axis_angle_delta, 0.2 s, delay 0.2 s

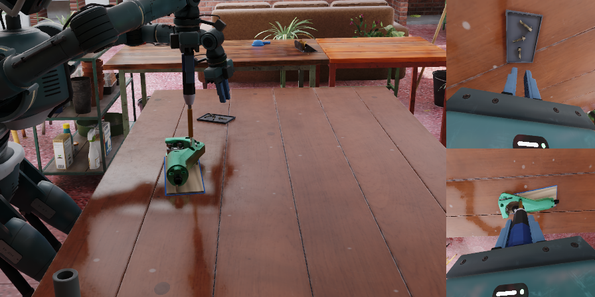R 498 -62 259, 0 0 -100, 17 -98 0, 31. L 577 369 88, 17 12 -98, 54 82 19, 16. Base. Camera 631 -1541 591, -3 94 -34, 100 2 -2

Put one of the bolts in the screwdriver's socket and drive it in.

right position: 0.0 0.0 0.2; gripper: 0.0
left position: -0.5 1.2 -0.3; rotation: -0.35 0.40 0.85 15.8
base: 0.0 0.0 0.0
